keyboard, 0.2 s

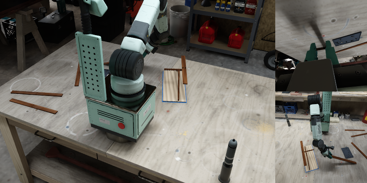R 19 880 1604, -49 84 22, -42 0 -91, 24. Camera 1003, -1 58 81, 100 1 0

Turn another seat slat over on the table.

> d9 f37 s5 k6 l12 x24
